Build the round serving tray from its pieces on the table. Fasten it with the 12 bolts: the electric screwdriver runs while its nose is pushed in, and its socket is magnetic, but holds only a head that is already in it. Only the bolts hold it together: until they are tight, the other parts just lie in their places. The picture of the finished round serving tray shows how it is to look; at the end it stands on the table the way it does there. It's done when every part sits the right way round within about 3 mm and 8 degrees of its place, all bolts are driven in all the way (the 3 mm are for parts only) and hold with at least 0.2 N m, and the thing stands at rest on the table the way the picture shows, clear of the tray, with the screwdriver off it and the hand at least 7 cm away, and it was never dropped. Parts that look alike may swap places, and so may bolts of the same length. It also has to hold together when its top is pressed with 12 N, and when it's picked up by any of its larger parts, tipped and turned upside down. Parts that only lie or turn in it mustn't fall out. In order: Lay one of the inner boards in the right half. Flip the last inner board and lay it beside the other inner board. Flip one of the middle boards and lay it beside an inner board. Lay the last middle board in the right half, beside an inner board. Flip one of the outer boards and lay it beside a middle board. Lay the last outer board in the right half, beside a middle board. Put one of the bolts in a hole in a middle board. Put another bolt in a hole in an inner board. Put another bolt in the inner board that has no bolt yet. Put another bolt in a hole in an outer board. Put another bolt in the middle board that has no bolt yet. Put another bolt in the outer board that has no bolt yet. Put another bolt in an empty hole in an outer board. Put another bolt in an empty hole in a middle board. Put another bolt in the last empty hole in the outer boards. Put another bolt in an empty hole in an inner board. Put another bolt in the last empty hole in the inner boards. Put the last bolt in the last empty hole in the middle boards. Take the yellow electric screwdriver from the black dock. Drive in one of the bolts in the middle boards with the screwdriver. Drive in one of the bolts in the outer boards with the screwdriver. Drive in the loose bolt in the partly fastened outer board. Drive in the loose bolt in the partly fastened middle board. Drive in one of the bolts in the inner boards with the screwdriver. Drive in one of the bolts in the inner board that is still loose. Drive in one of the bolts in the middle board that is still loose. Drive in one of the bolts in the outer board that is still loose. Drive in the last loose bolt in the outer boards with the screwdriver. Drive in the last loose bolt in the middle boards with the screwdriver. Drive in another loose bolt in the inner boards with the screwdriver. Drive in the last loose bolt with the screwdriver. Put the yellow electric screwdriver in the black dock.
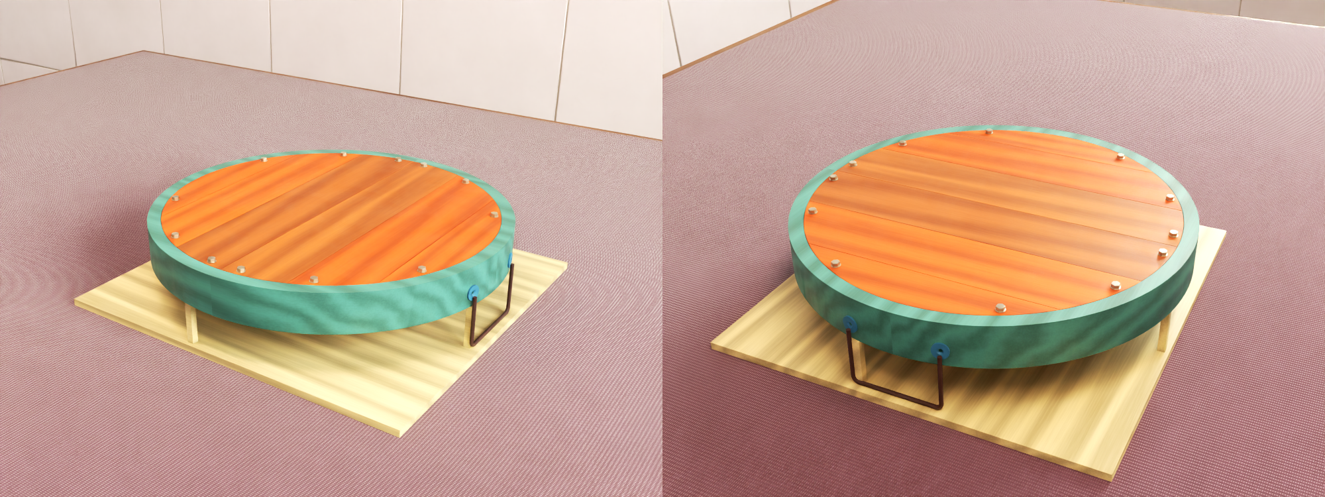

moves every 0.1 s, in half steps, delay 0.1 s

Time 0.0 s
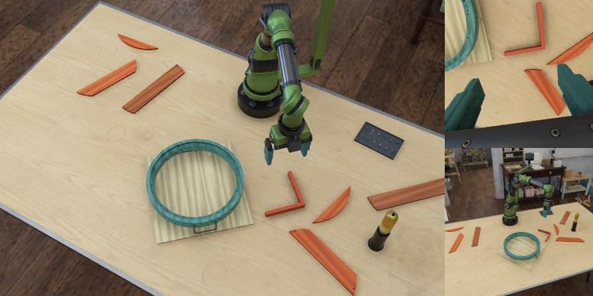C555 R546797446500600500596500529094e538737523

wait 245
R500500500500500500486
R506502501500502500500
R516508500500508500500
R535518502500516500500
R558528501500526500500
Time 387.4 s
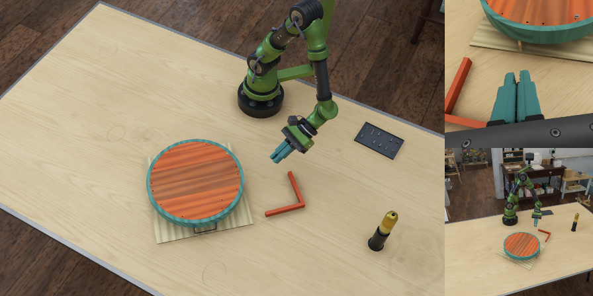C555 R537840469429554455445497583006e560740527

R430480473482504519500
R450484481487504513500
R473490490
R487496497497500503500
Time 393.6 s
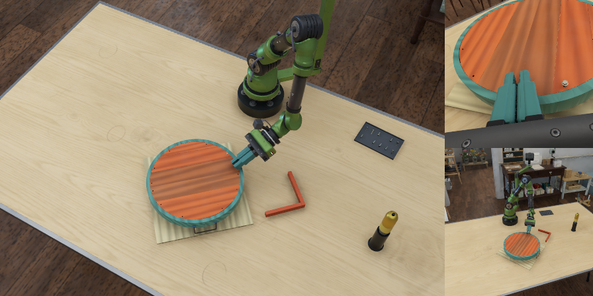C555 R511841466423542452447500585006e560744518

hold
R500496500
R502486500
R508476500502500500500
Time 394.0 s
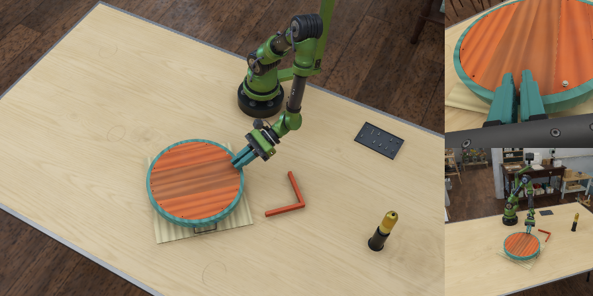C555 R511841466423542452447500585011e560744519

R525476494505500495500
R546482487508498490500
R571492479513498487500
R591498477519498483500
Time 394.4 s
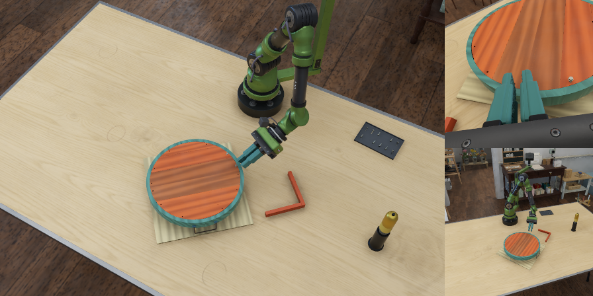C555 R518836464426547453446499584011e556740525

R599506485520496479500
R602512497520494479500
R607516508520494479500
R609520520522494479500
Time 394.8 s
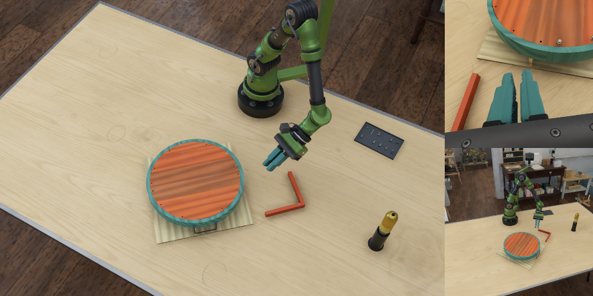C555 R539838462435564459443495582011e556739527

R607520528519494477500
R605520535519494477500
R602520540519494477500
R601518544519494477500
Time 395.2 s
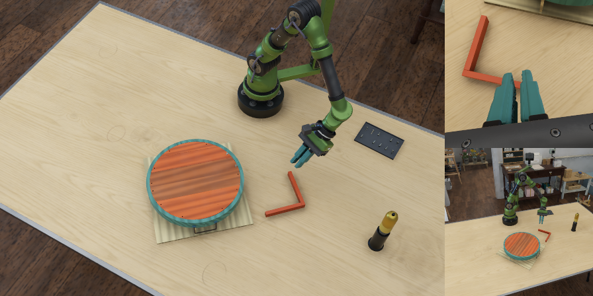C555 R562842468448579467439492579011e558739528

R599514547517492477500
R598512549517492477500
R598512549519494477500
R598512549520494479500
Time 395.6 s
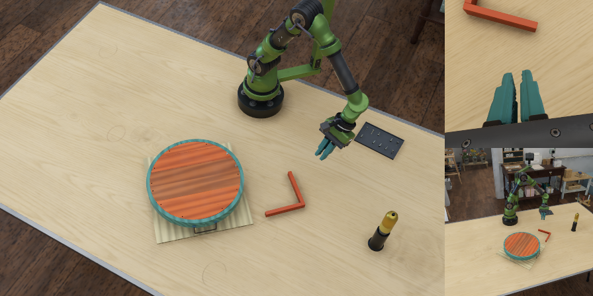C555 R583845479464590476433493574011e560740528

R598512549518494479500
R598512551515494478500
R596512551515494478500
R596512551515492478500
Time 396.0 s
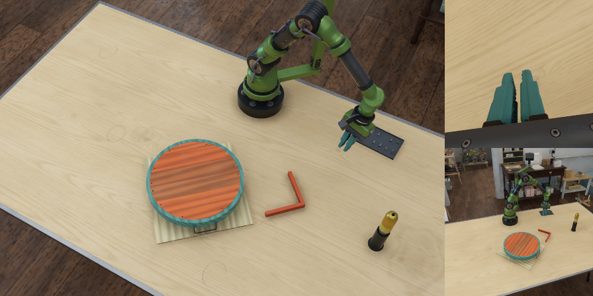C555 R607848491481597488428494570011e565742526

R596510551514492480500
R594508550512494481500
R586508550510496483500
R576506544509496486500
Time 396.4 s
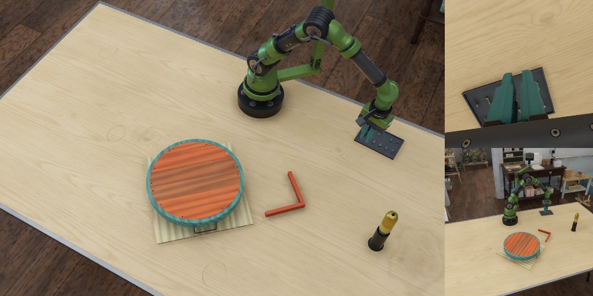C555 R626850502494600496425498566011e571746524

R557504532507496488500
R534502521504498493500
R515502511
hold
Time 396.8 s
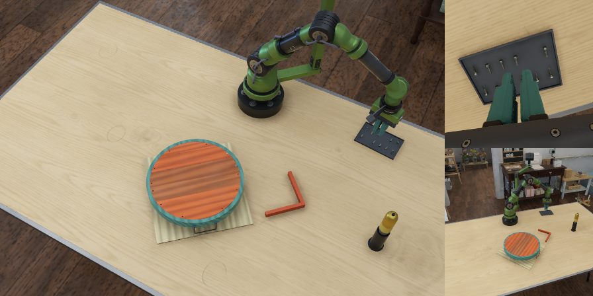C555 R635850507499600500423500564011e573748524

R500500498
hold
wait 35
R500502498
R497512495
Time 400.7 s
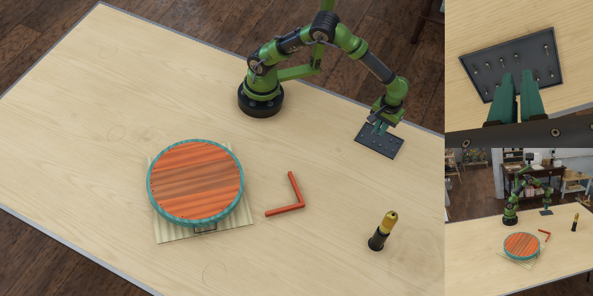C555 R635850507500600500423500564011e574748524

R491524490
R486540485
R483546481500502498500
R486540485
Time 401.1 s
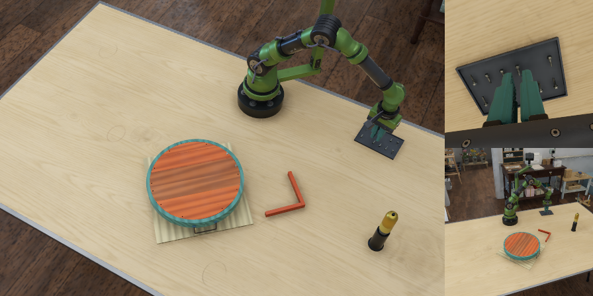C555 R633857505500600500423500564011e575750522

R492526492
R498514499
R500510500
R500506500
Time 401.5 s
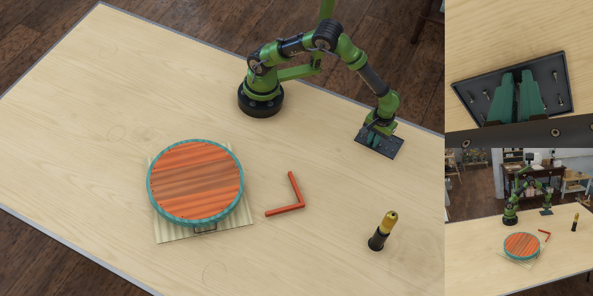C555 R631862503500600500424500565011e576752519

R500504500
R500504500
hold
hold
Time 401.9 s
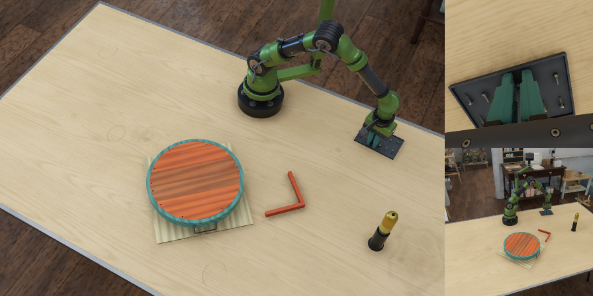C555 R631863503500600500424500565011e576752519

R500500500500500500489
hold
hold
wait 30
R500494500
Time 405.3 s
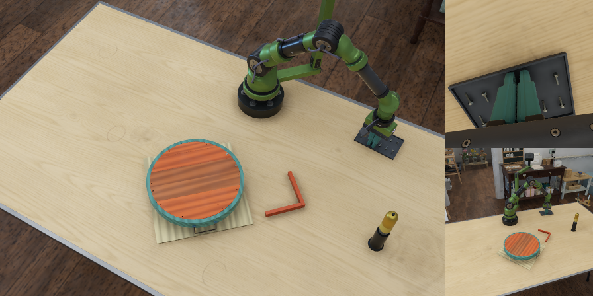C555 R631863503500600500424500565006e576752519

R498484499
R486474495499502504500
R466474485494502510500
R441478475489504515500
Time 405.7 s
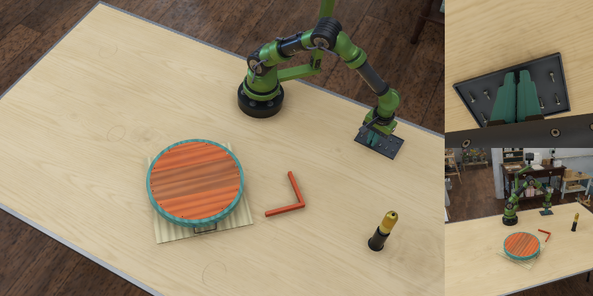C555 R628858501497600498424499565006e574750521

R416480464486506520500
R399480456483508524500
R393480453480510527500
R391480454480510529500
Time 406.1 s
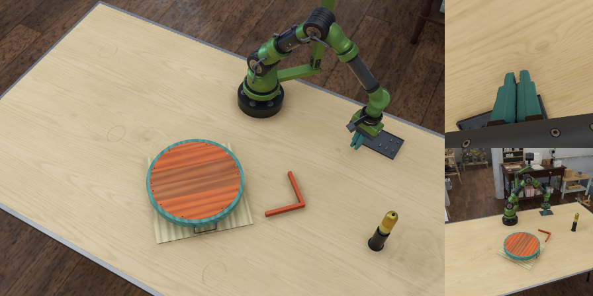C555 R608854493481597486429496570006e568744525

R393478453480508529500
R393478453480508527500
R393480453480508527500
R393480455480508527500e493492514
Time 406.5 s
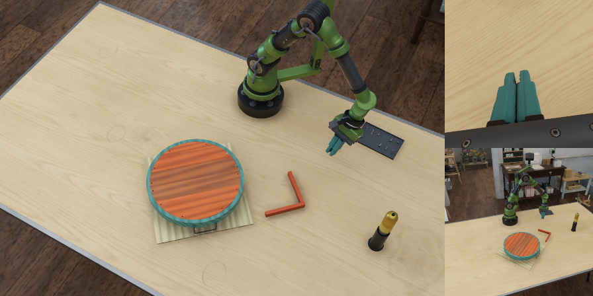C555 R588850484464590476434493575006e565742528

R393476455478508528500
R395474455477508526500
R395474455477506526500
R393476455475506526500
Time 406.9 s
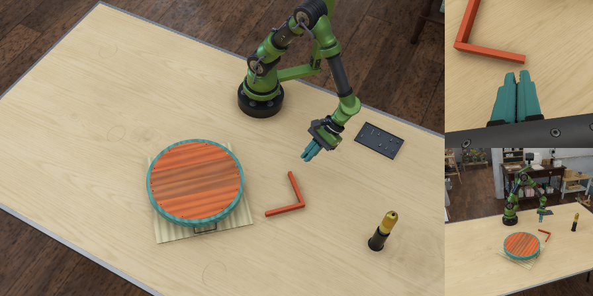C555 R565845474446577466440493579006e563740530

R392474458475506526500
R393474457475506526500
R396474459475506526500
R403476461477506524500
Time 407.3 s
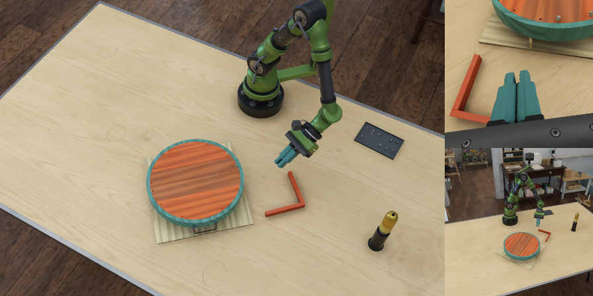C555 R543840465432558456444497583006e562741528

R418478466482504521500
R439484475487504515500
R466492485492502508500
R486498491
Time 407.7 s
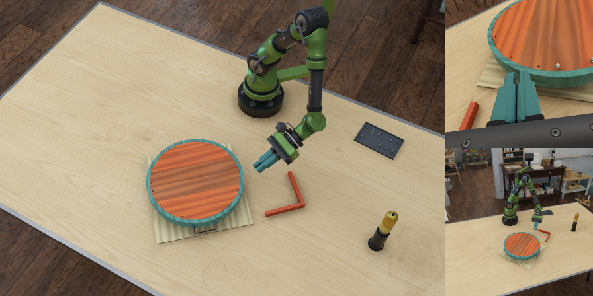C555 R527836459423543452447500585006e564743524

R495500495499500502500
R497500497
hold
R500500498
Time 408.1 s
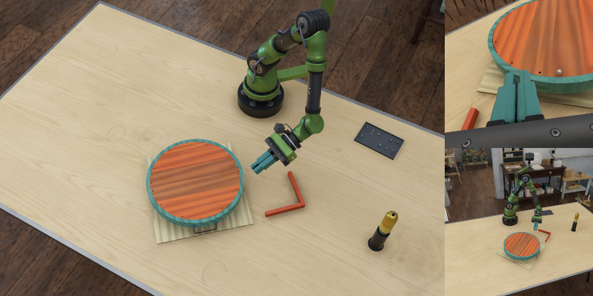C555 R526835458423542452447500585006e565744523

hold
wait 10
R494502499
R482504502
R466506504
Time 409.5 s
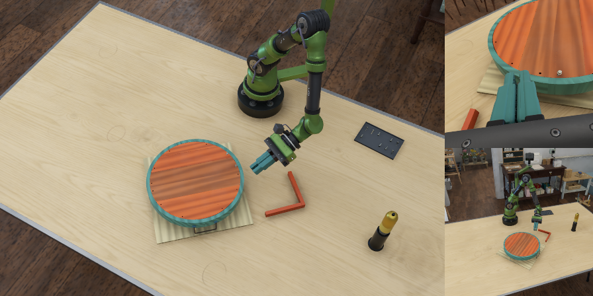C555 R525836458423542452447500585006e565744523

R452508505
R448510504
R454510507
R468512505
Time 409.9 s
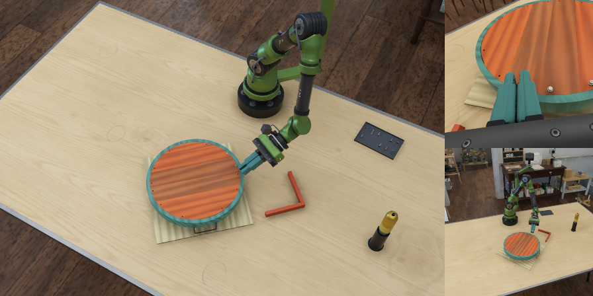C555 R514838459423542452447500585006e562744520

R486514503
R496512501
R502508500
hold
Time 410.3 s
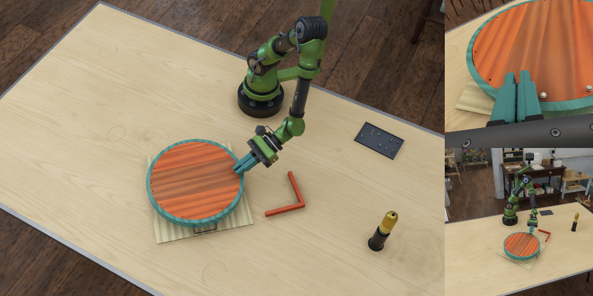C555 R512840459423542452447500585006e563745518

R500504498
hold
R498502500
hold
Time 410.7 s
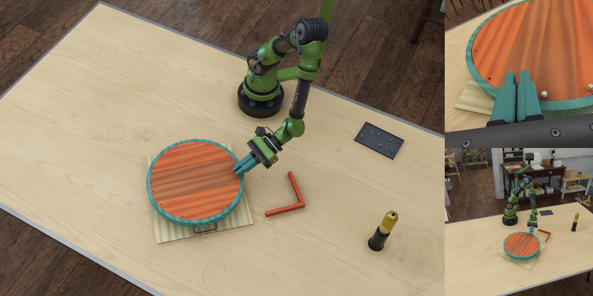C555 R512841459423542452447500585006e564746517

R500502500
hold
R500502500
hold
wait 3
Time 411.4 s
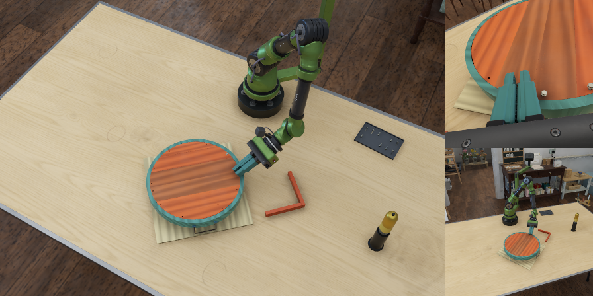C555 R512841459423542452447500585006e564746517

hold
hold
hold
hold
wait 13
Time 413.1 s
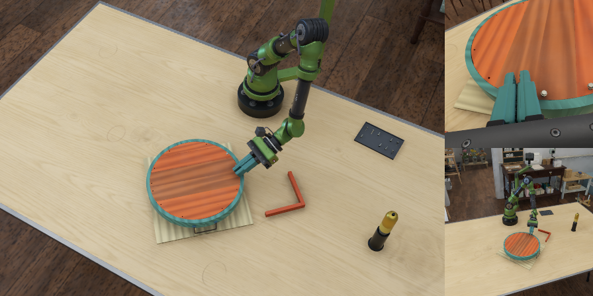C555 R512841459423542452447500585006e564746517

hold
hold
hold
hold
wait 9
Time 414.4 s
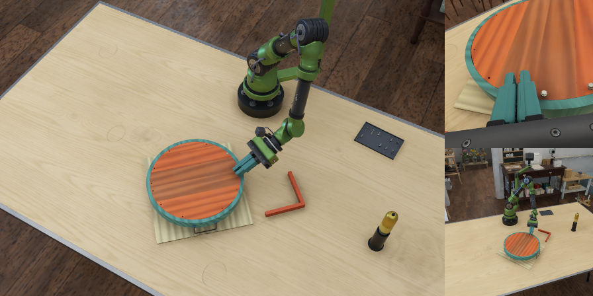C555 R512841459423542452447500585006e564746517

hold
hold
hold
hold
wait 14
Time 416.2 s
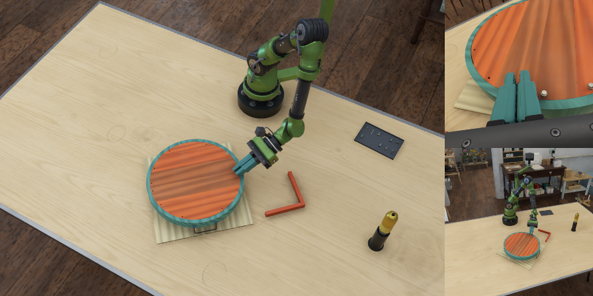C555 R512841459423542452447500585006e564746517

hold
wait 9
R500500500500500500515
R500500500500500500505
hold
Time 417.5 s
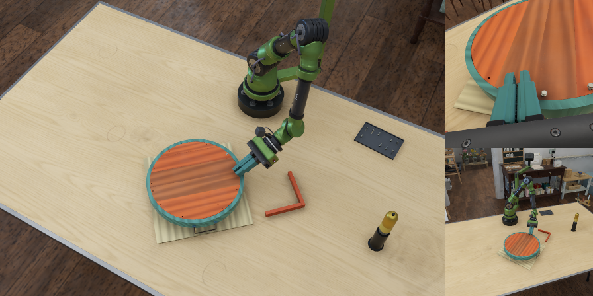C555 R512841459423542452447500585006e564746517

hold
hold
hold
hold
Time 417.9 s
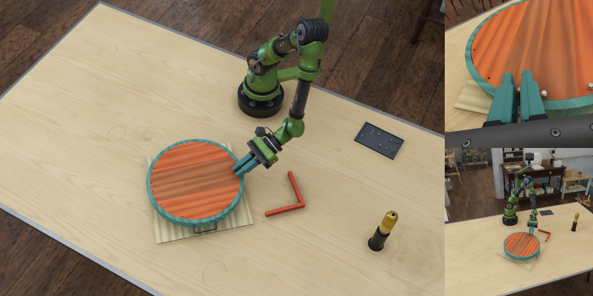C555 R512841459423542452447500585011e564746517

R502492501
R507482503
R518480500503500497500
R536486498506500492500
